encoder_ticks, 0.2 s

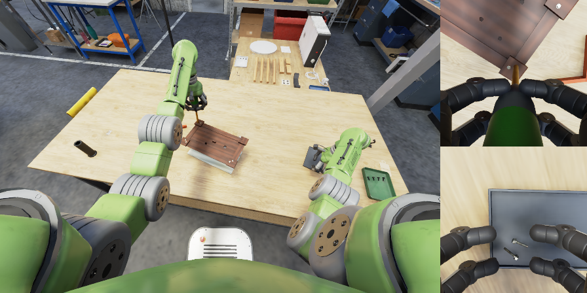R joints 41 13 48 29 41 -112 23, 474 -512 20, 4 8 -100, 89 -46 0, 30, tips 18 -23 130, 18 23 131, -18 23 131, -18 -23 131. L joints -7 45 42 22 53 -138 -25, 671 123 239, 1 -2 -100, -9 100 -2, 7, tips 19 12 129, 18 -11 130, -18 -7 129, -18 10 129. Torso joints 693. Base. Camera 103 -1 767, 55 1 -84, 1 -100 0
2515,2196,2597,2379,2517,778,2307,30,18,-23,130,18,23,131,-18,23,131,-18,-23,131,1971,2563,2524,2293,2656,476,1763,7,19,12,129,18,-11,130,-18,-7,129,-18,10,129,693,0,0,2048

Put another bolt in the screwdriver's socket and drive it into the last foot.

2522,2191,2596,2382,2527,781,2290,27,18,-21,130,18,21,130,-18,22,131,-18,-22,131,1971,2561,2520,2294,2655,479,1759,0,19,1,122,16,12,109,-20,9,117,-20,-14,108,692,0,0,2048
